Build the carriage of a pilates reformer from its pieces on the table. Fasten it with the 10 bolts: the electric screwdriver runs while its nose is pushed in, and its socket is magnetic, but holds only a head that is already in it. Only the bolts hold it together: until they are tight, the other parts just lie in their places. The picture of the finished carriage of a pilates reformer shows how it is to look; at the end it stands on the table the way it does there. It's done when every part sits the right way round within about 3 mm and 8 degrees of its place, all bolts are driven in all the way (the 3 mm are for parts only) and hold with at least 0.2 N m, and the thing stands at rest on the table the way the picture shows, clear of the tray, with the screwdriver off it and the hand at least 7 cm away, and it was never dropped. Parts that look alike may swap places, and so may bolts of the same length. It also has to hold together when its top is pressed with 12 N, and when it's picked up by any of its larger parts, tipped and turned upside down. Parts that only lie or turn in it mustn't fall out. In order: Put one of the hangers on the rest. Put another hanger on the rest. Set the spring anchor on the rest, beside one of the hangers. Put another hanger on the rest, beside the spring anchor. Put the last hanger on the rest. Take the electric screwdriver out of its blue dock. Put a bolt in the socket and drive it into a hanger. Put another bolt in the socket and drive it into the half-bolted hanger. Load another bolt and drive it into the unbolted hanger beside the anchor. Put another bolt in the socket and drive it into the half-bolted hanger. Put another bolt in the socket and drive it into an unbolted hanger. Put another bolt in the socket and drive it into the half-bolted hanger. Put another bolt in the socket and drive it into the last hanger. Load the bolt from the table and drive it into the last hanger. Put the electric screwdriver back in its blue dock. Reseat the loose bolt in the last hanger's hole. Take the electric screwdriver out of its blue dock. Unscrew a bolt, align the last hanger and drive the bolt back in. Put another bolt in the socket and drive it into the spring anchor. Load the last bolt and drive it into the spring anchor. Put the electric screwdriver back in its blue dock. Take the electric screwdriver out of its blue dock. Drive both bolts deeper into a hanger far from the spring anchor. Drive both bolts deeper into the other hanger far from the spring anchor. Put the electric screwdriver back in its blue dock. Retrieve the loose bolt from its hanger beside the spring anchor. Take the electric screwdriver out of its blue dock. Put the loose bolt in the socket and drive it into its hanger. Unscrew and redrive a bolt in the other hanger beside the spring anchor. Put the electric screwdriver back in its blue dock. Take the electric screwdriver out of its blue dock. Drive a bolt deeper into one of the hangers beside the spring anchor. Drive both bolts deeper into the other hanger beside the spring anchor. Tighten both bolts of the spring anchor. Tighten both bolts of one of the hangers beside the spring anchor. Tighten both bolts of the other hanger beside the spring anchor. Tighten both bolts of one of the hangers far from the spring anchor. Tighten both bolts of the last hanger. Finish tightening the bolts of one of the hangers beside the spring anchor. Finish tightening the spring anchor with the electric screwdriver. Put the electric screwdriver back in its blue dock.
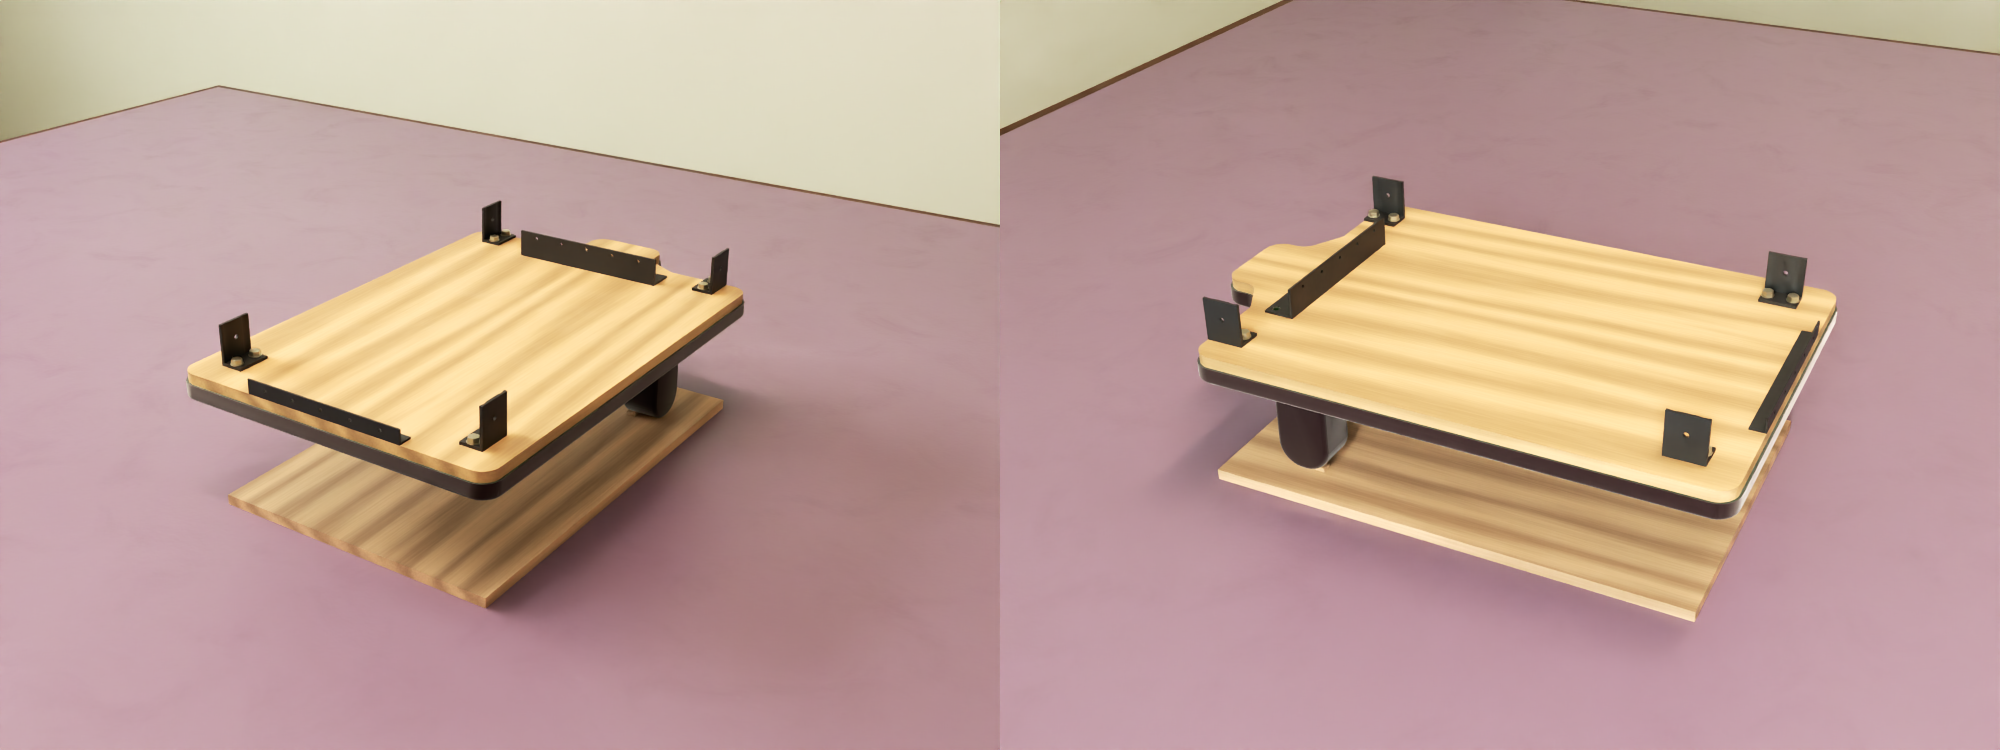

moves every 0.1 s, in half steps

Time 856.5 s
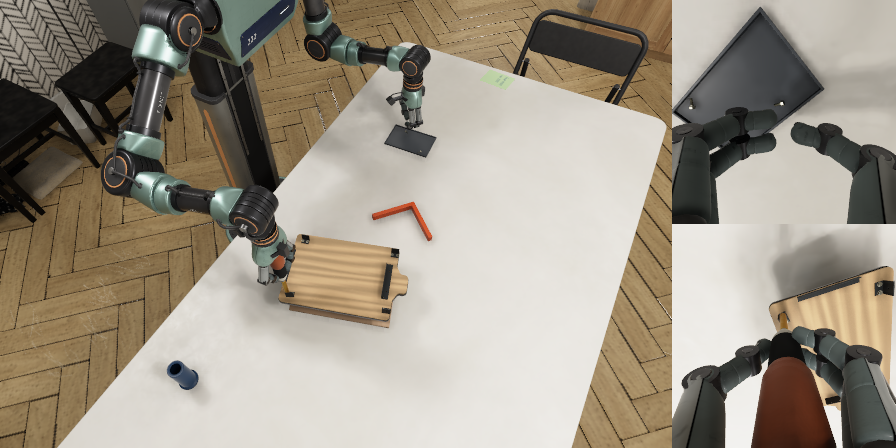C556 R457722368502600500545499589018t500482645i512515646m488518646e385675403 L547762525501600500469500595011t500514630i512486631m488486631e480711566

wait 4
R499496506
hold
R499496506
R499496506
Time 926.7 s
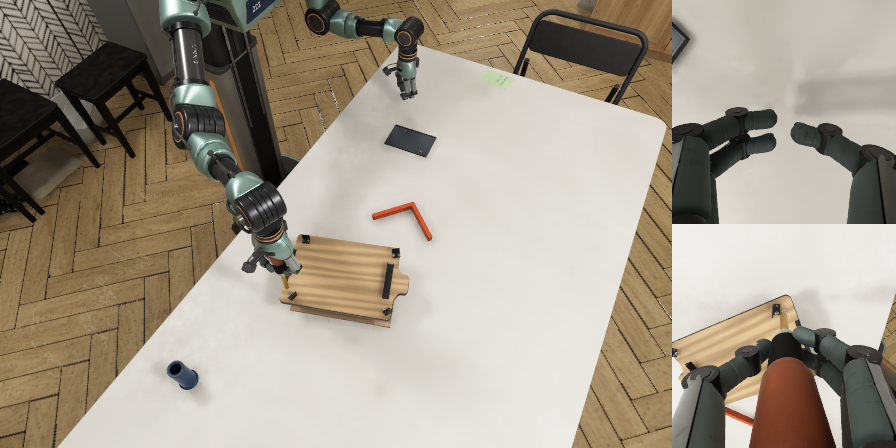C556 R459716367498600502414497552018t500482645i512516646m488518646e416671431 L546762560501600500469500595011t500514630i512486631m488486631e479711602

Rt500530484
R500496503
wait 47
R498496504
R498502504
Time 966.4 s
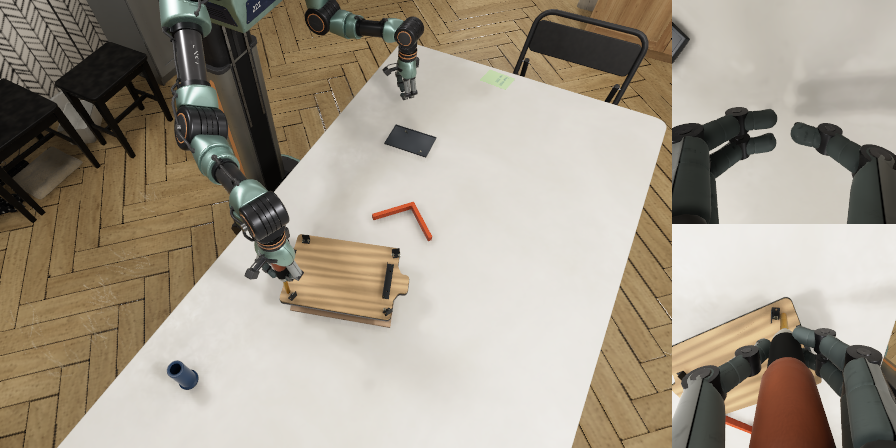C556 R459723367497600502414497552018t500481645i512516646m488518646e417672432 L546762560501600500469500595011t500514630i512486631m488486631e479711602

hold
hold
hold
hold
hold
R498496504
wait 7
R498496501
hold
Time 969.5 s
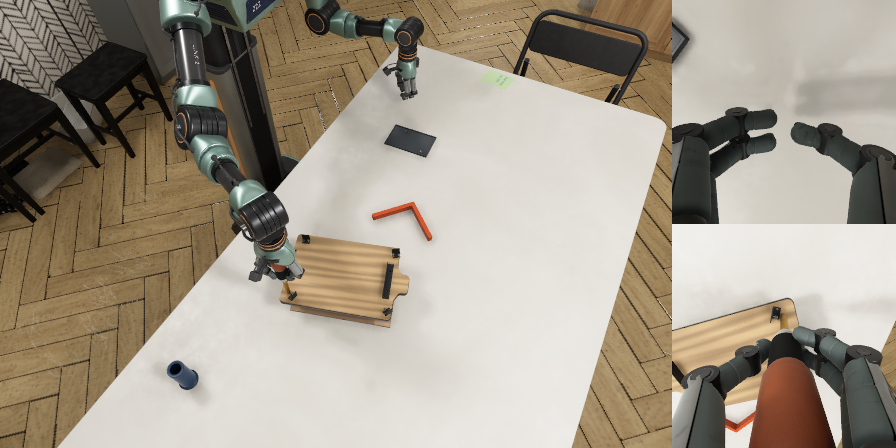C556 R459723367498600502406497534018t500481645i512516646m488518646e417672433 L546762560501600500469500595011t500514630i512486631m488486631e479711602

R501498504498414501500
R501496504500412500500
R500496503500412500500
R500496503500436500500
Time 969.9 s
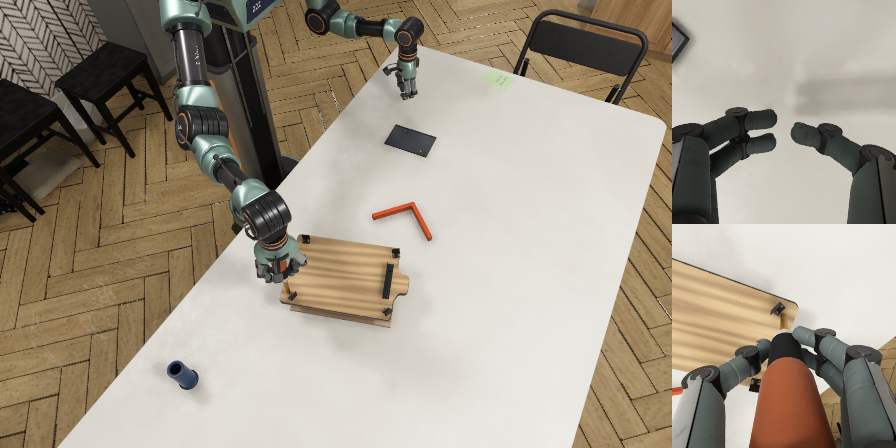C556 R460723368497600500404497474018t500481645i512516646m488518646e417673433 L546762560501600500469500595011t500514630i512486631m488486631e479711602

R500496503497500500500
R498496501497560500500
R497496500500586500500
R497496500500590500500
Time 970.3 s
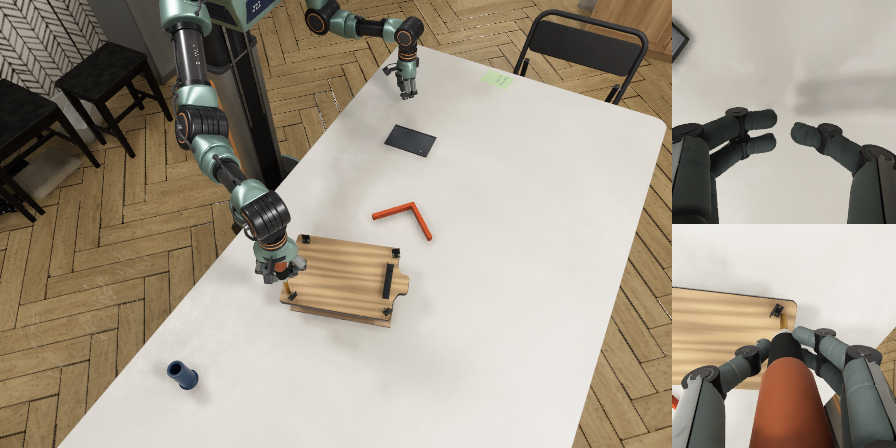C556 R460723367497600502401497512018t500481645i512516646m488518646e417673433 L546762560501600500469500595011t500514630i512486631m488486631e479711602

R497496502498590501500
R497496502498574501500
R497496502500544500500
hold
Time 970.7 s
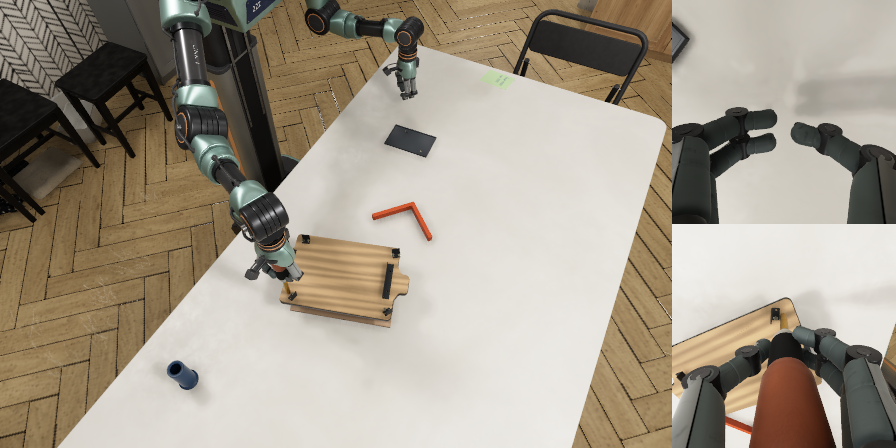C556 R459723367498600503415497552018t500481645i512516646m488518646e417672432 L546762560501600500469500595011t500514630i512486631m488486631e479711602

hold
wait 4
R500498503
hold
R499500506
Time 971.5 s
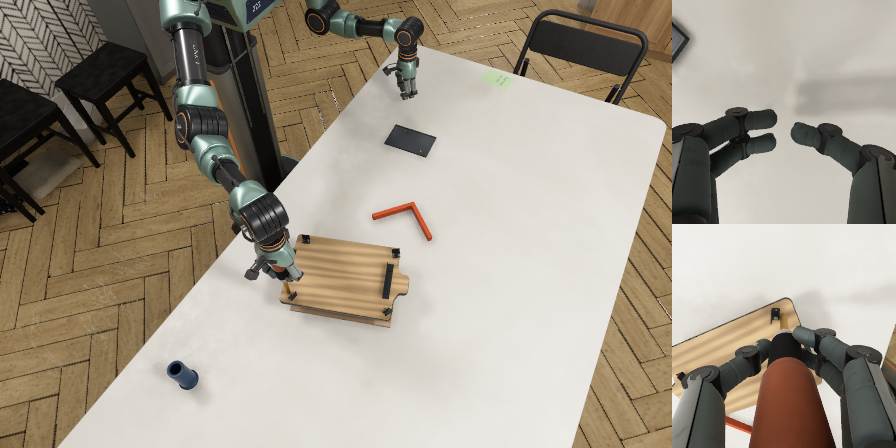C556 R459723367498600502415497552018t500481645i512516646m488518646e417672432 L546762560501600500469500595011t500514630i512486631m488486631e479711602

hold
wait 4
R500498503
R500496503
R500494503
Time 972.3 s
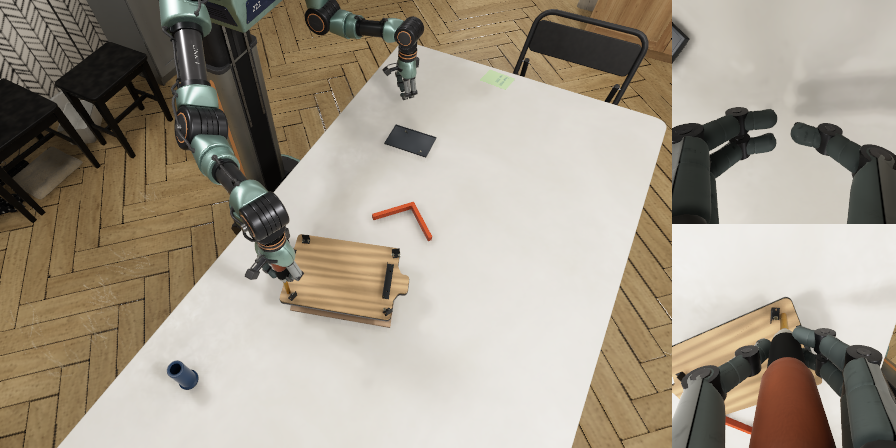C556 R459723367498600502415497552018t500481645i512516646m488518646e417672432 L546762560501600500469500595011t500514630i512486631m488486631e479711602

hold
hold
hold
R498494504
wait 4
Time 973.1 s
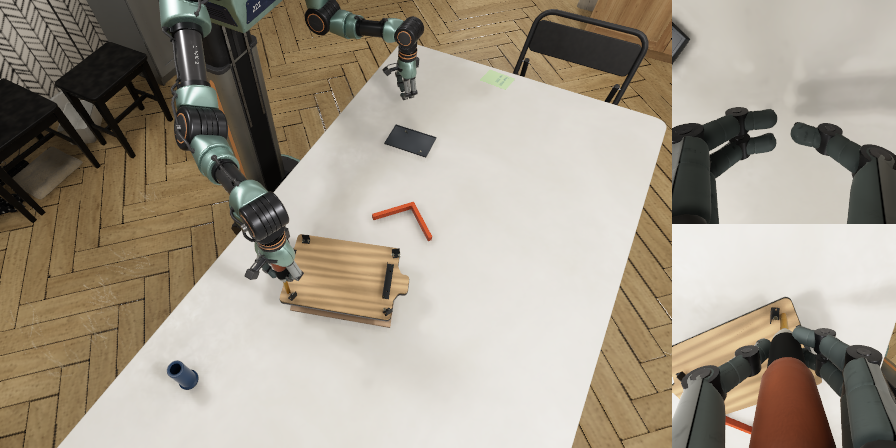C556 R459723367498600502415497552018t500481645i512516646m488518646e417672433 L546762560501600500469500595011t500514630i512486631m488486631e479711602

hold
hold
hold
hold
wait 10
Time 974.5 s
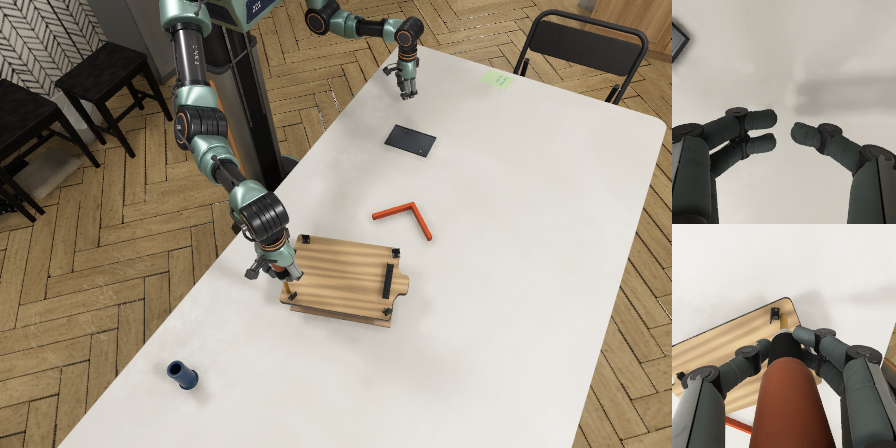C556 R459723367498600502415497552018t500481645i512516646m488518646e417672432 L546762560501600500469500595011t500514630i512486631m488486631e479711602

hold
hold
hold
hold
hold
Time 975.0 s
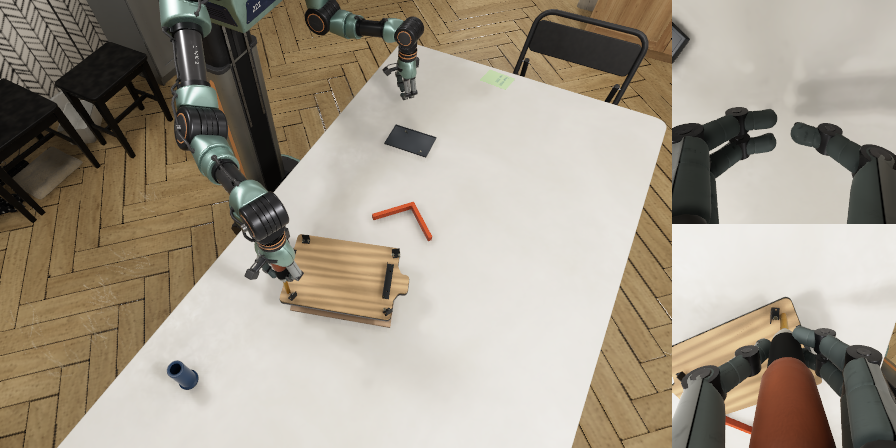C556 R459723367498600502415497552018t500481645i512516646m488518646e417672432 L546762560501600500469500595011t500514630i512486631m488486631e479711602

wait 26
R500494503
R500492503
hold
hold
hold
hold
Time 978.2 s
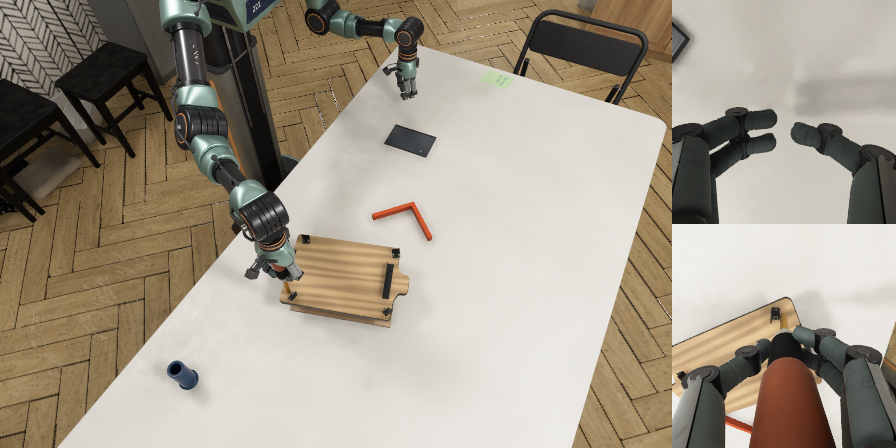C556 R459723367498600502415497552018t500481645i512516646m488518646e417672432 L546762560501600500469500595011t500514630i512486631m488486631e479711602

hold
R498494504
hold
hold
hold
hold
R500494503
hold
hold
R498494504
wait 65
R498492504
R497490502
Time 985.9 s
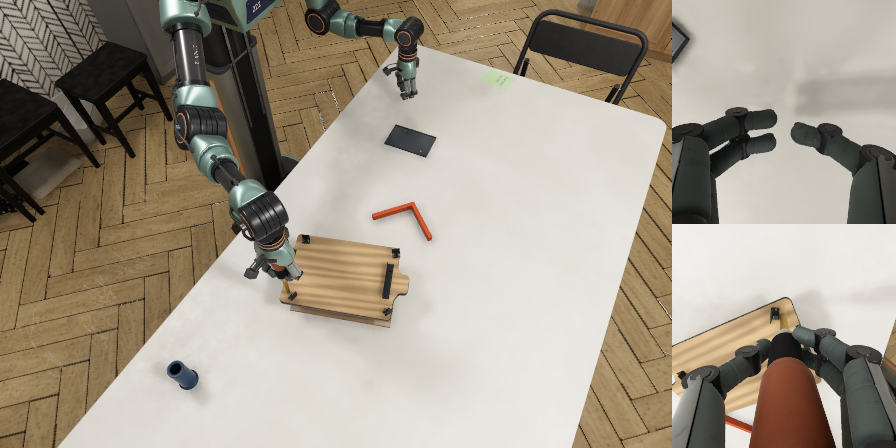C556 R459722367498600502414497552018t500481645i512516646m488518646e417672432 L546762560501600500469500595011t500514630i512486631m488486631e479711602

R494490502
R492492503
R494496505
hold
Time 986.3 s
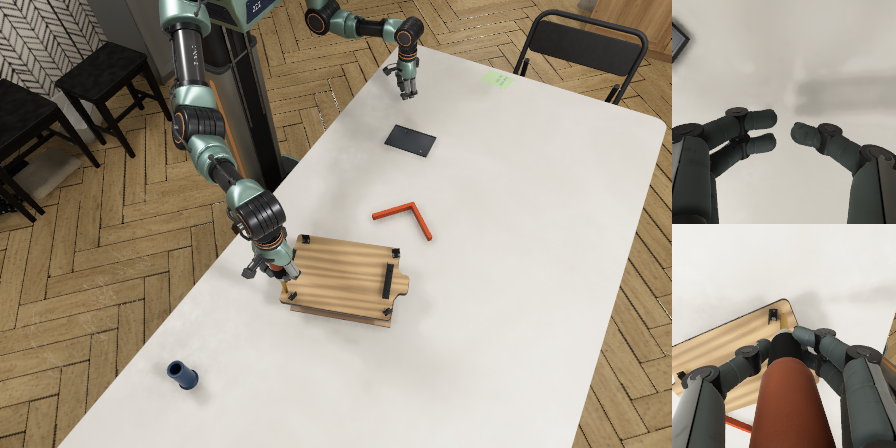C556 R458722367498600502414497552018t500481645i512516646m488518646e415672432 L546762560501600500469500595011t500514630i512486631m488486631e479711602

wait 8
R501496504
hold
hold
R498496504
hold
hold
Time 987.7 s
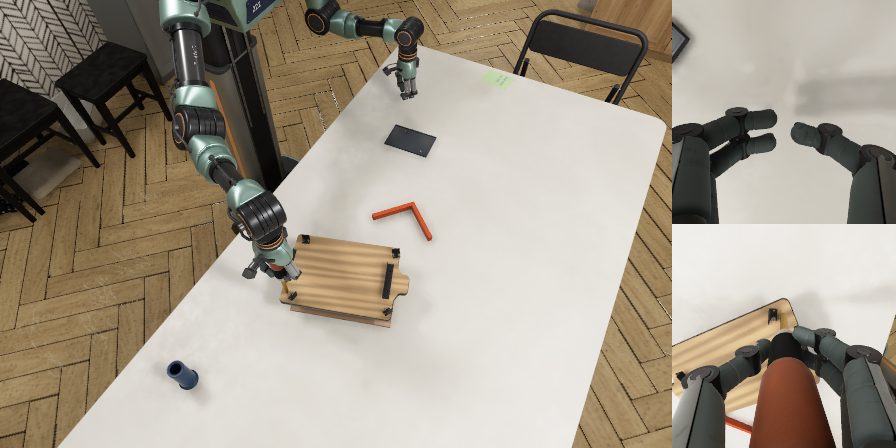C556 R458722367498600502415497552018t500481645i512516646m488518646e415672432 L546762560501600500469500595011t500514630i512486631m488486631e479711602

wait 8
R500496503
hold
Ri500477490
R498496504
hold
hold
hold
hold
hold
R501496504
hold
hold
hold
hold
hold
hold
R498496504
hold
R497496502
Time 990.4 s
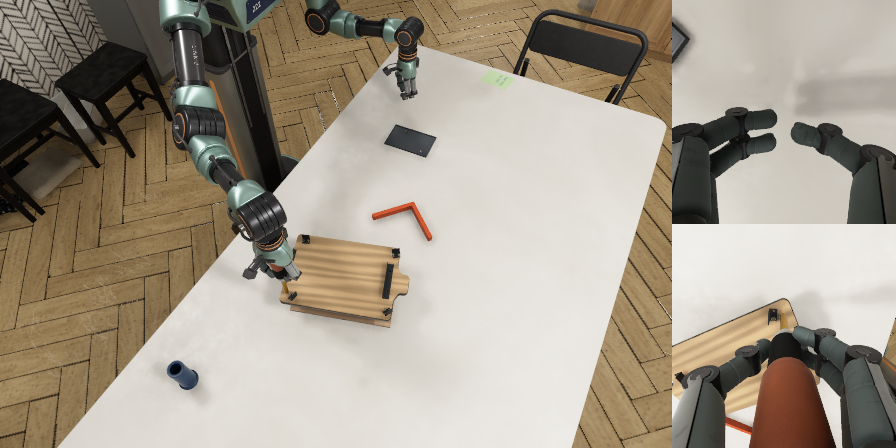C556 R458723368498600502414497552018t500481645i512516646m488518646e415672432 L546762560501600500469500595011t500514630i512486631m488486631e479711602

hold
hold
hold
hold
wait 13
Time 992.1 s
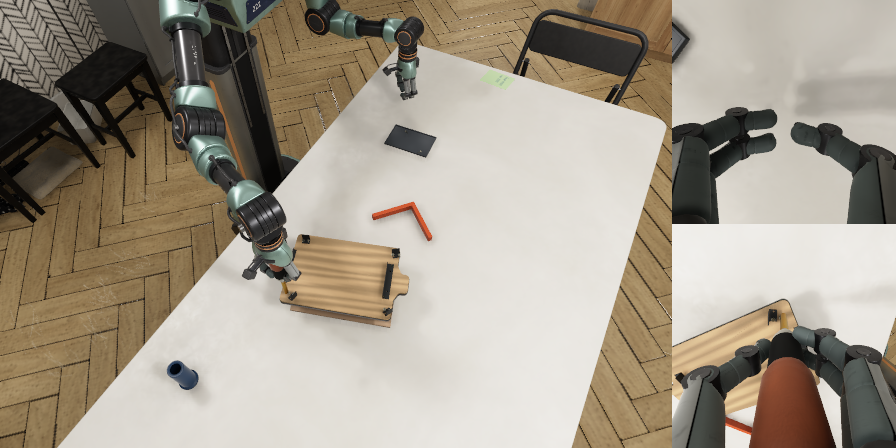C556 R458723367498600502415497552018t500481645i512516646m488518646e415672432 L546762560501600500469500595011t500514630i512486631m488486631e479711602

hold
hold
hold
hold
hold
Ri500477489
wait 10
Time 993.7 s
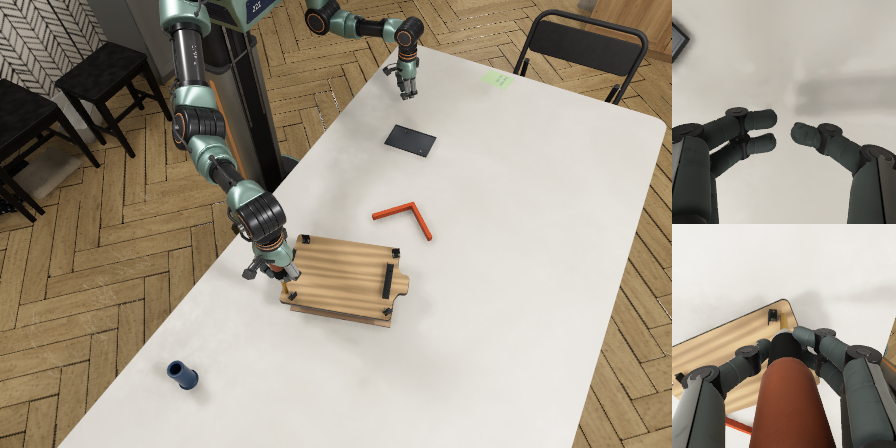C556 R458723367498600502415497552018t500481645i512516646m488518646e415672432 L546762560501600500469500595011t500514630i512486631m488486631e479711602

hold
hold
hold
hold
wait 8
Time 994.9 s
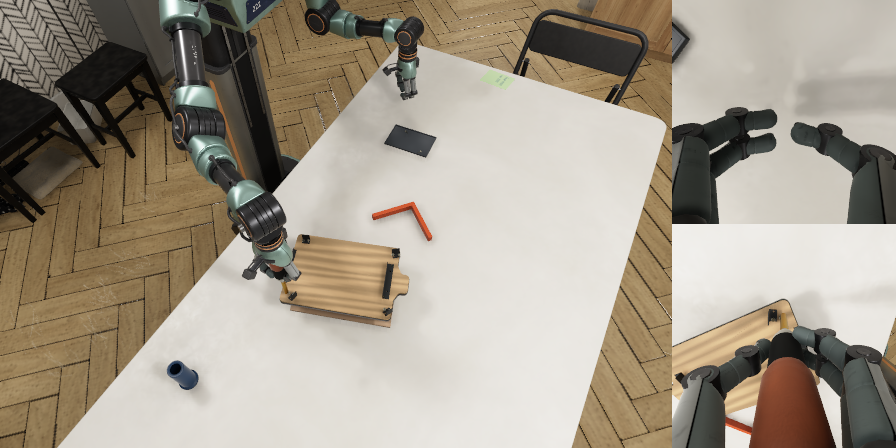C556 R458723367498600502415497552018t500481645i512516646m488518646e415672432 L546762560501600500469500595011t500514630i512486631m488486631e479711602

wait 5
R500494503
R500492503
R502490503
R502488503
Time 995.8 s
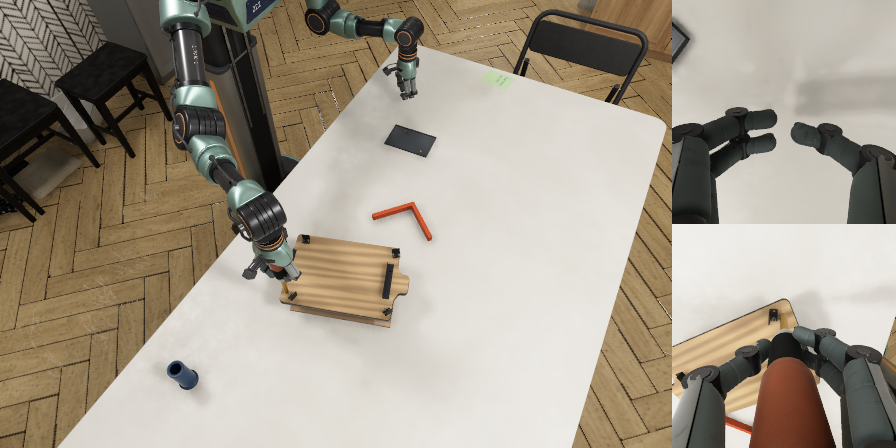C556 R459722367498600502414497552018t500481645i512516646m488518646e416672432 L546762560501600500469500595011t500514630i512486631m488486631e479711602

R505492504
R505494504
hold
hold
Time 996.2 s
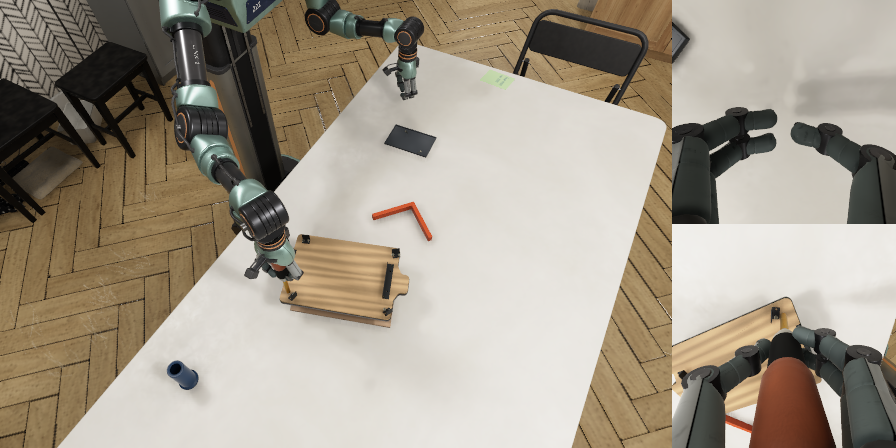C556 R459722367498600502415497552018t500481645i512516646m488518646e417672432 L546762560501600500469500595011t500514630i512486631m488486631e479711602

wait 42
R500498503
R500500503
R500500503
R498500504
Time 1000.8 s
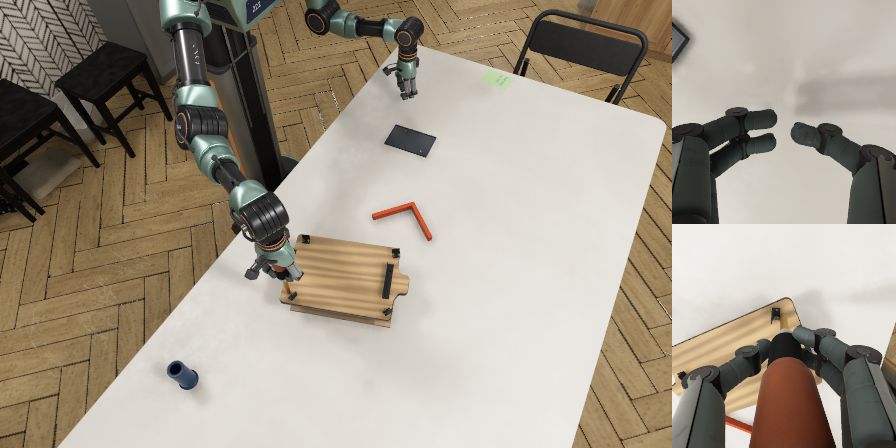C556 R459723367498600502415497552018t500481645i512516646m488518646e417672432 L546762560501600500469500595011t500514630i512486631m488486631e479711602

hold
R499498506
hold
hold
hold
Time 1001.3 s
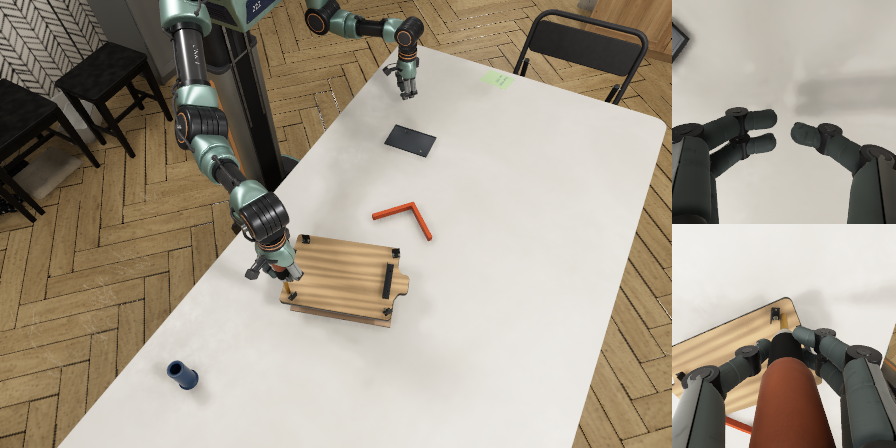C556 R459723367498600502415497552018t500482645i512516646m488518646e417672432 L546762560501600500469500595011t500514630i512486631m488486631e479711602

hold
hold
R500498503497482500500
R500498503499452498500
R501498504500428500500
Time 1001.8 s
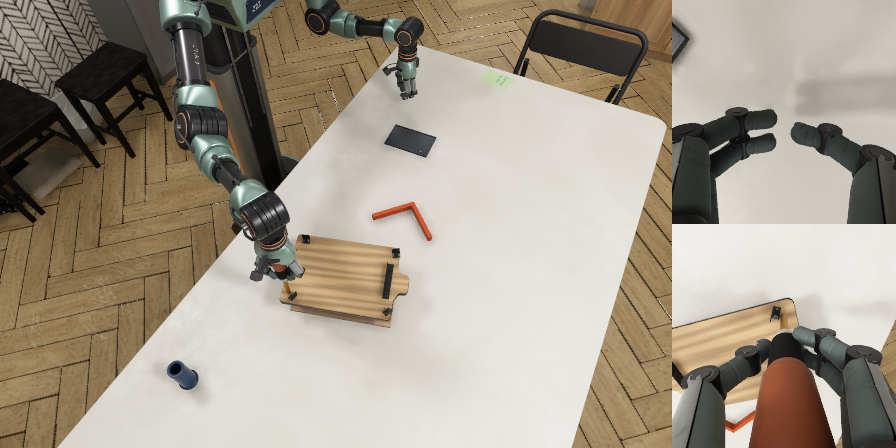C556 R460723367498600502405497532018t500482645i512516646m488518646e417673433 L546762561501600500469500595011t500514630i512486631m488486631e479711602

R502498503500418500500
R502498503500416500500
R501498504500416500500
R501496504499416498500
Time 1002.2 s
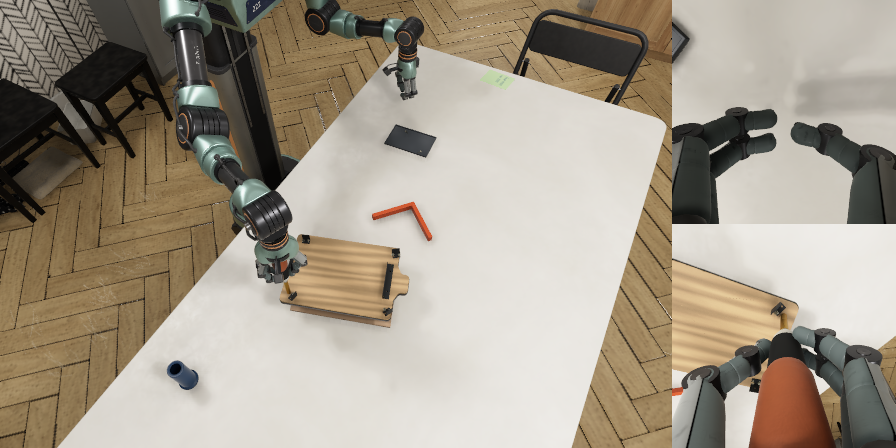C556 R460723368497600500404497474018t500482645i512516646m488518646e417673433 L546762560501600500469500595011t500514630i512486631m488486631e479711602

R501494504499416498500
R501494504499434498500
R501496504499464498500
hold
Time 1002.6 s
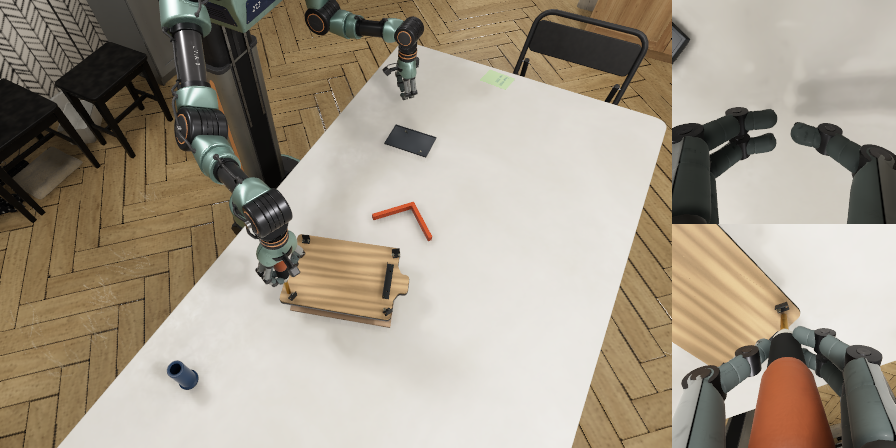C556 R460723368498600499420498440018t500482645i512516646m488518646e416674433 L546762560501600500469500595011t500514630i512486631m488486631e479711602

hold
hold
hold
hold
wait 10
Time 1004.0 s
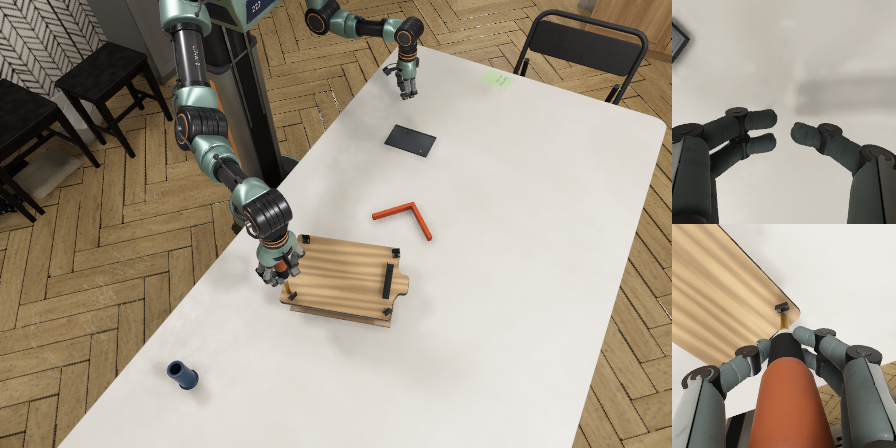C556 R460723368498600499420498440018t500482645i512516646m488518646e416674433 L546762560501600500469500595011t500514630i512486631m488486631e479711602

hold
hold
hold
hold
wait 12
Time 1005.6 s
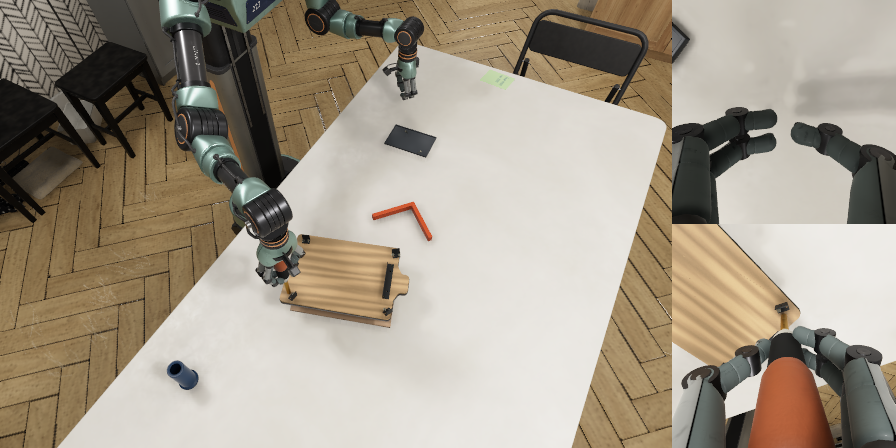C556 R460723368498600499420498440018t500482645i512516646m488518646e416674433 L546762560501600500469500595011t500514630i512486631m488486631e479711602

hold
hold
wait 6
R500494503500486500500
R501496504500448500500
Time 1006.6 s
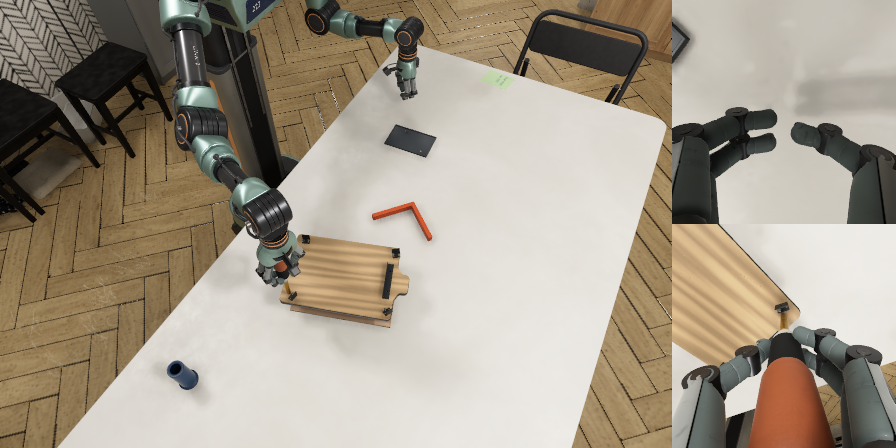C556 R460723368497600499422498438018t500482645i512516646m488518646e417674433 L546762560501600500469500595011t500514630i512486631m488486631e479711602

R499496506499416498500
R499496508499400498500
R498496507499400498500
R499496506500400500500
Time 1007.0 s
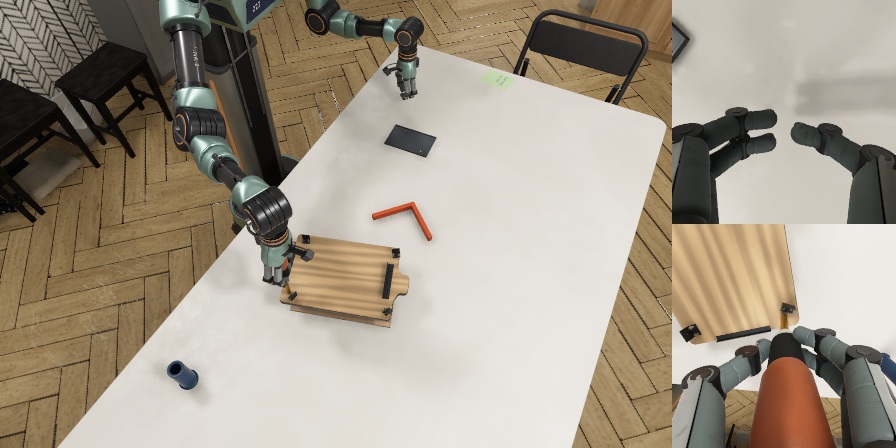C556 R460723369499600498474497403018t500482645i512516646m488518646e415675434 L546762560501600500469500595011t500514630i512486631m488486631e479711602

R499496506500398500500
R496496505500400500500
R496496505499414498500
R498496504500450497500
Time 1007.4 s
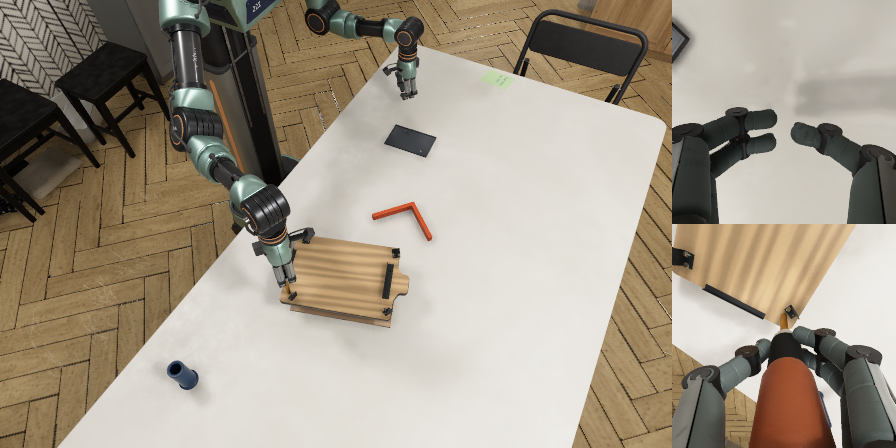C556 R460723369500600497541498409018t500481645i512516646m488518646e413675434 L546762560501600500469500595011t500514630i512486631m488486631e479711602

R498496504500482500500
R500496503500498500500
hold
hold
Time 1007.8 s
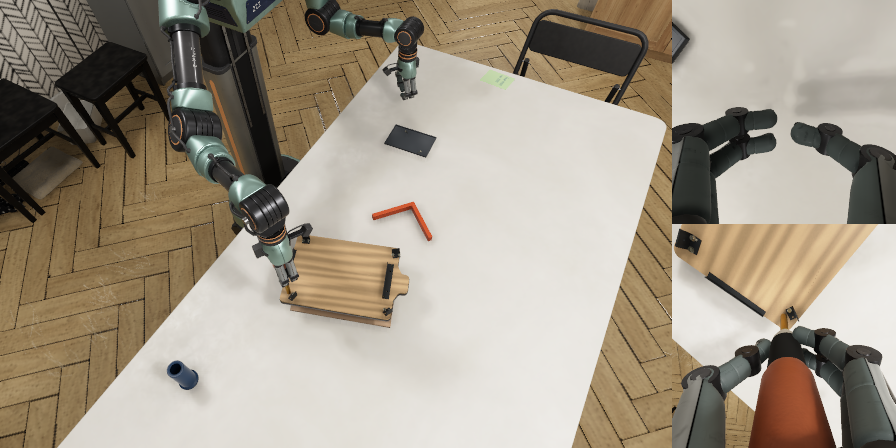C556 R460723369501600498548498412018t500481645i512516646m488518646e412675434 L546762560501600500469500595011t500514630i512486631m488486631e479711602

hold
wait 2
R500496503500498500500
R498496504500468500500
R497496502500430500500
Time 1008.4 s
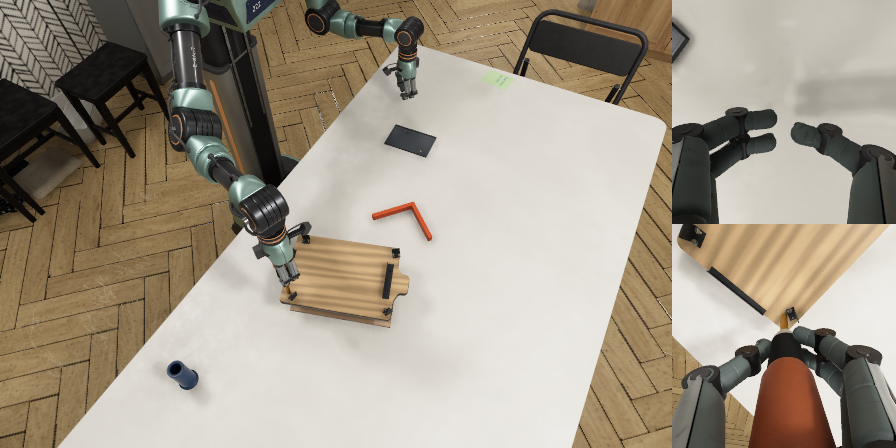C556 R460723369501600498560498420018t500482645i512516646m488518646e412675434 L546762560501600500469500595011t500514630i512486631m488486631e479711602

R495496504500404500500
R495496504500400500500
R495496504500398500500
R494496502500398500500
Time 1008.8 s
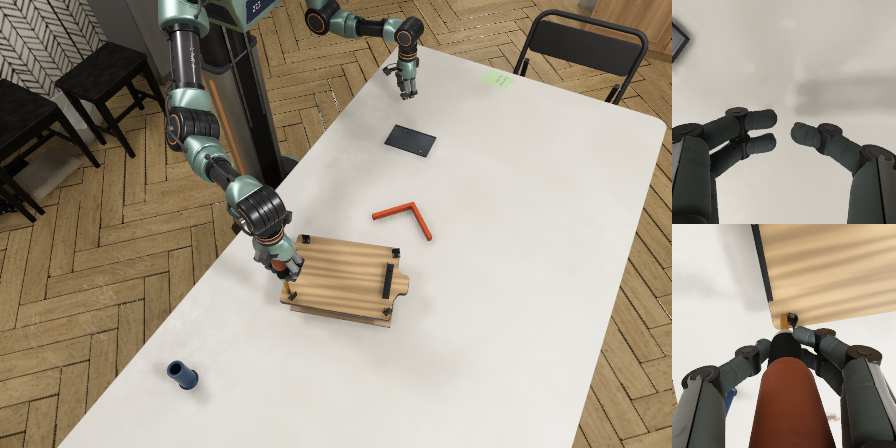C556 R459723369502600499597498478018t500482645i512516646m488518646e411675434 L546762560501600500469500595011t500514630i512486631m488486631e479711602

R496496501500398500500
R496496501500400500500
R497496502500430500500
R498496501500468500500
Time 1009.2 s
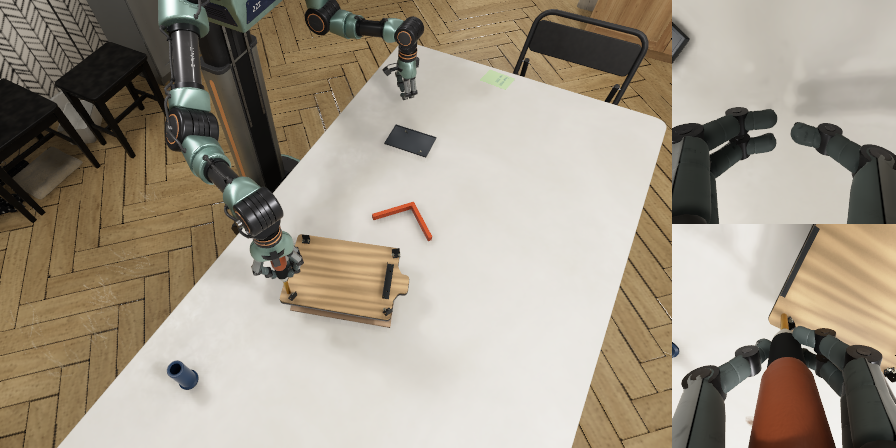C556 R458723369502600501594498535018t500482645i512516646m488518646e411674433 L546762560501600500469500595011t500514630i512486631m488486631e479711602

hold
hold
hold
R498496504500494500500
R498496504500462500500
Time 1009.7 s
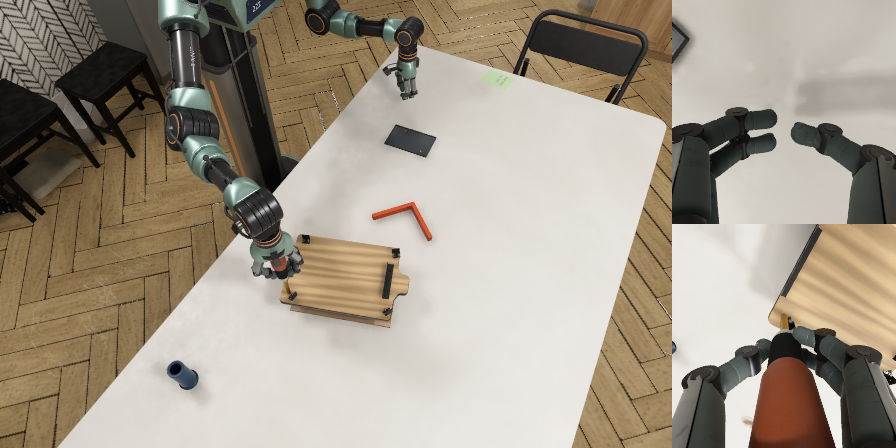C556 R459723369502600501593497537018t500482645i512516646m488518646e411674433 L546762560501600500469500595011t500514630i512486631m488486631e479711602

R498496501500426500500
R500496500500406500500
R500496500500402500500
R500496500500400500500
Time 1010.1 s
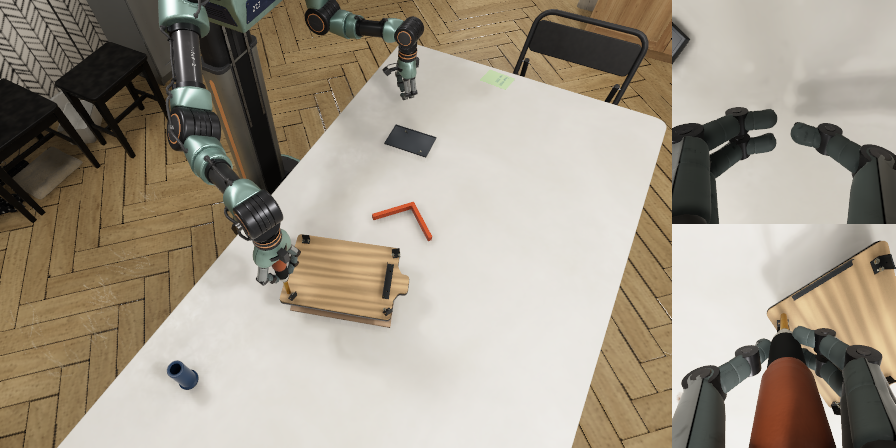C556 R458723368502600503557497582018t500481645i512516646m488518646e413673433 L546762560501600500469500595011t500514630i512486631m488486631e479711602

R500496500500402500500
R501496502499402498500
R501496502499408498500
R500496503498440501500
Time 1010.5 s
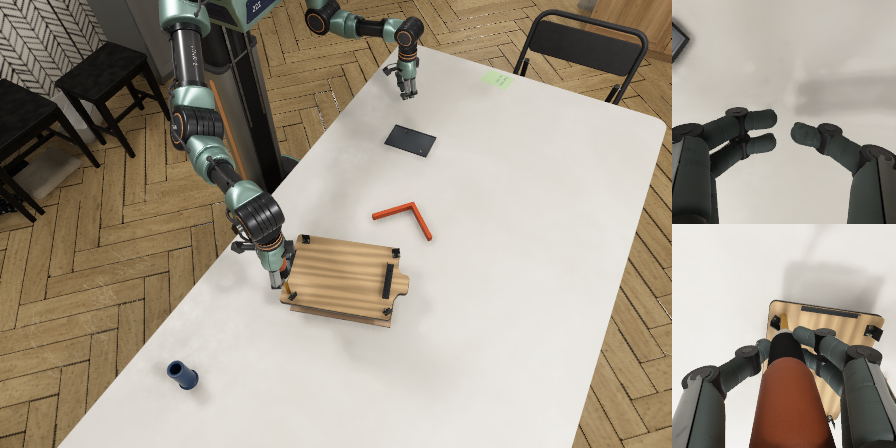C556 R459723368500600503492497600018t500482645i512516646m488518646e414673433 L546762560501600500469500595011t500514630i512486631m488486631e479711602

R501496504498476501500
hold
hold
hold
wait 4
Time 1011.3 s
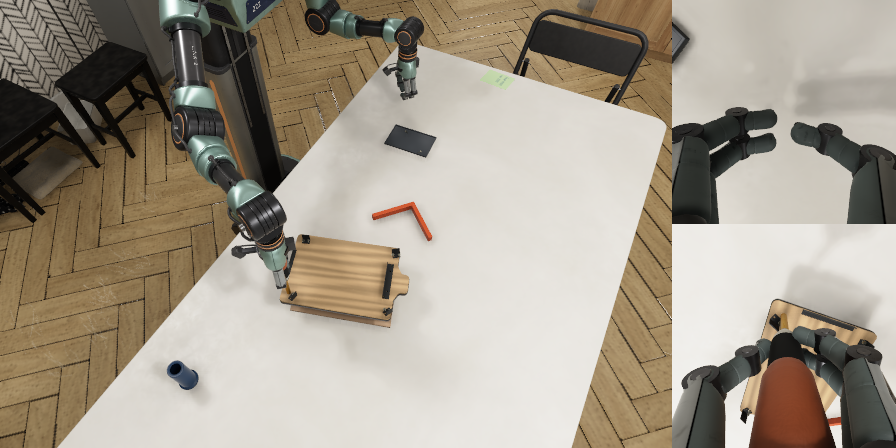C556 R459723368499600502482497598018t500481645i512516646m488518646e415673433 L546762560501600500469500595011t500514630i512486631m488486631e479711602

hold
hold
hold
hold
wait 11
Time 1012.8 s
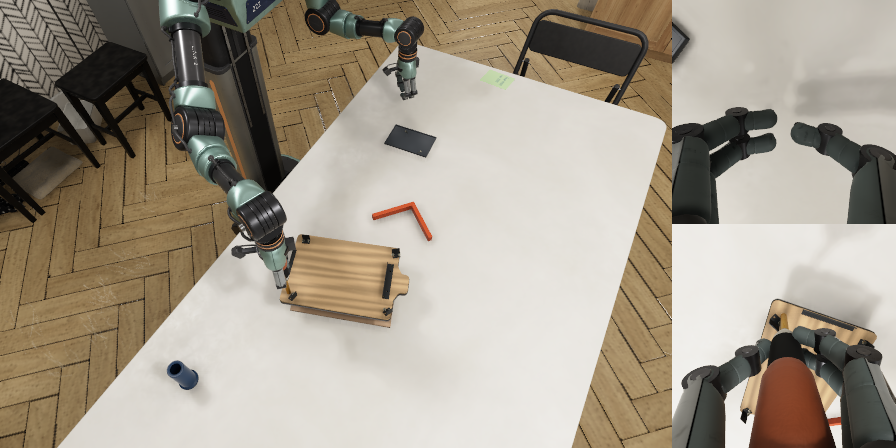C556 R459723368499600502482497598018t500481645i512516646m488518646e415673433 L546762560501600500469500595011t500514630i512486631m488486631e479711602

hold
hold
hold
hold
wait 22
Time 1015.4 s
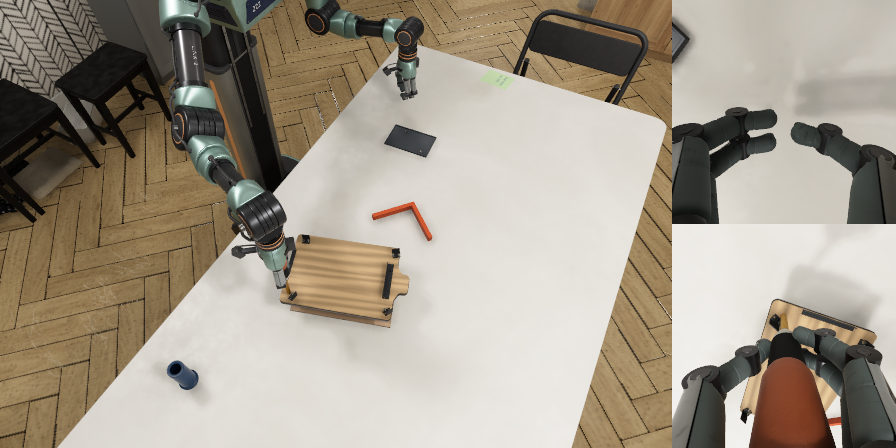C556 R459723368499600502482497598018t500481645i512516646m488518646e415673433 L546762560501600500469500595011t500514630i512486631m488486631e479711602

hold
R498494501
hold
R498494504500506500500
R498492504500510500500
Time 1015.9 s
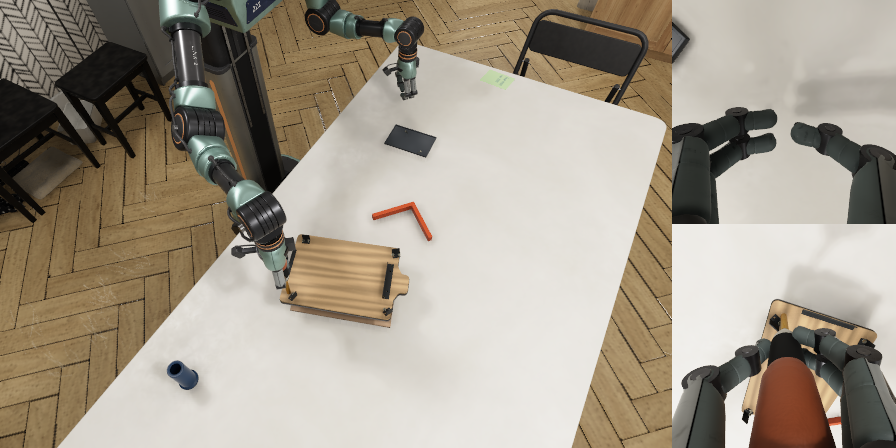C556 R459723368499600503484497599018t500481645i512516646m488518646e415673433 L546762560501600500469500595011t500514630i512486631m488486631e479711602

hold
R498490504
R498490504
hold
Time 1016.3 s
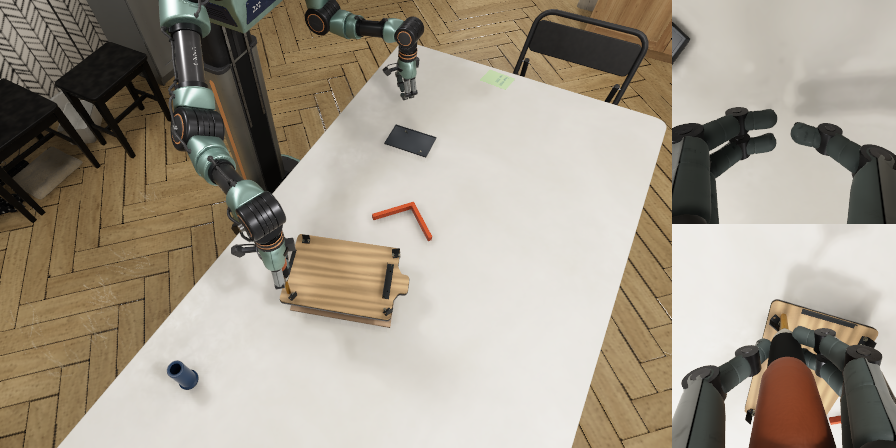C556 R459723368499600503486497599018t500481645i512516646m488518646e415673433 L546762560501600500469500595011t500514630i512486631m488486631e479711602

R497490502
R497488502
hold
R500488503
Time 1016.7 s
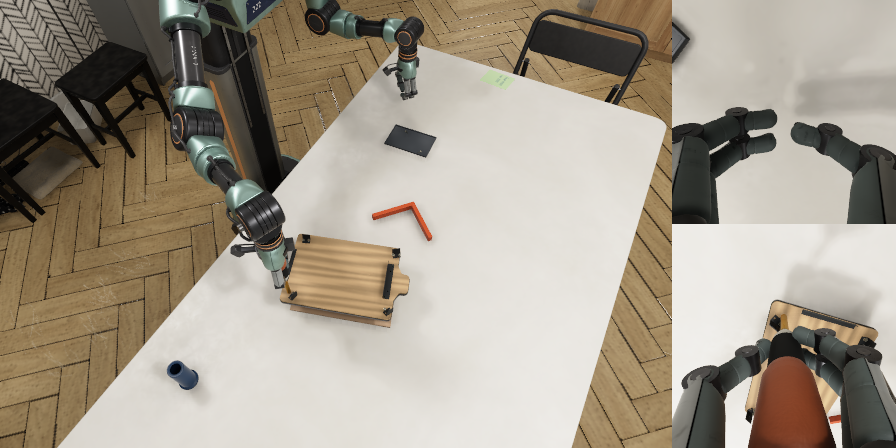C556 R459723368499600503486497599018t500481645i512516646m488518646e414673432 L546762560501600500469500595011t500514630i512486631m488486631e479711602

R498488504
R498488504
hold
hold
